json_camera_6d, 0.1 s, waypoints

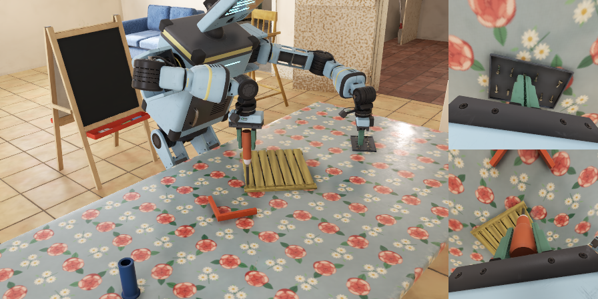R 78 -15 1513, 5 90 44, -96 -7 25, 34. L 580 -32 1877, 6 90 43, 20 -43 88, 2. Base. Camera 810, -4 -90 -43
{"right": {"position": [0.078, -0.015, 1.513], "rotation": [-0.259, 0.435, -0.862, -0.965, -0.072, 0.254], "gripper": 0.034}, "left": {"position": [0.580, -0.032, 1.877], "rotation": [-0.978, -0.033, 0.204, 0.199, -0.429, 0.881], "gripper": 0.002}, "base": [0.000, 0.000, 0.000]}

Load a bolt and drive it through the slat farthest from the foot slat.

{"right": {"position": [0.078, -0.010, 1.515], "rotation": [-0.260, 0.434, -0.862, -0.964, -0.070, 0.255], "gripper": 0.000}, "left": {"position": [0.581, -0.032, 1.877], "rotation": [-0.980, -0.027, 0.198, 0.191, -0.421, 0.887], "gripper": 0.001}, "base": [0.000, 0.000, 0.000]}
